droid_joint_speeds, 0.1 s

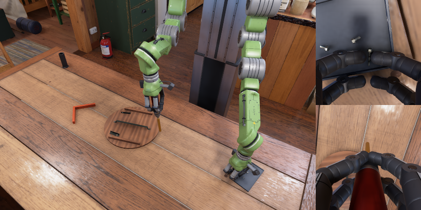R joints -18 0 77 32 60 -137 57, 527 -19 1045, -2 14 -99, 97 25 2, 0, tips 19 -5 145, 18 6 145, -18 9 145, -18 -11 146. L joints 25 -8 62 14 22 -80 153, 448 365 763, 0 -1 -100, 90 -43 0, 5, tips 18 10 131, 18 -10 131, -18 -11 130, -18 11 130. Torso joints 817. Base. Camera 1107 384 1710, -61 -42 -68, -56 83 0

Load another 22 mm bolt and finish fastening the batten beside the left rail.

[0.00, 0.00, 0.00, 0.00, 0.00, 0.00, 0.00, 1.00, 0.000, 0.000, 0.000, 0.000, 0.000, 0.000, 0.000, 0.000, 0.000, 0.000, 0.000, 0.000, 0.00, 0.01, -0.02, 0.00, -0.01, 0.02, -0.01, 0.97, 0.000, -0.012, -0.003, 0.000, 0.011, 0.004, 0.000, 0.000, 0.000, 0.000, 0.000, 0.000, 0.000, 0.000, 0.000, 0.00]
